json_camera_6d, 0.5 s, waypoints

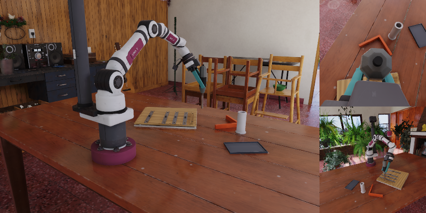R 223 -110 1322, 51 86 6, -34 27 -90, 34. Camera 457, -1 -96 -28
{"arm": {"position": [0.223, -0.110, 1.322], "rotation": [0.788, -0.438, -0.432, -0.343, 0.271, -0.899], "gripper": 0.034}}

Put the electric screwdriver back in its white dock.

{"arm": {"position": [0.354, -0.119, 1.170], "rotation": [0.760, -0.430, -0.488, -0.414, 0.259, -0.873], "gripper": 0.020}}
